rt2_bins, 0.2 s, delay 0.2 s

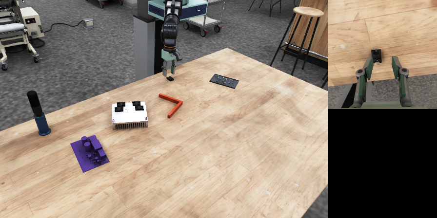R 442 -375 52, 5 -2 -100, -10 -99 1, 43. Base. Camera 1339 -1187 723, -59 52 -61, 64 77 4

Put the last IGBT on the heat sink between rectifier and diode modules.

0 128 128 128 128 128 128 142 128 128 128
